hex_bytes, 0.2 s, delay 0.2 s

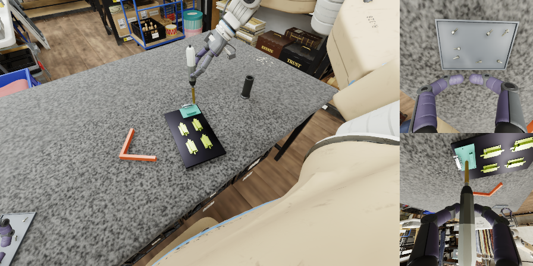R -24 337 536, -63 76 -16, 16 -8 -98, 20, tips 0 -17 145, 0 19 146. L -481 511 26, 1 100 4, -11 -4 99, 9, tips 0 13 130, 0 -12 130. Base. Head -37 52. Camera 545, 0 79 61, 100 0 0

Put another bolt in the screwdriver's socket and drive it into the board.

8507FA8338057FA7EAF5A80080080080080080083F78483381F80BAEAED7800800800800800800800800800800800
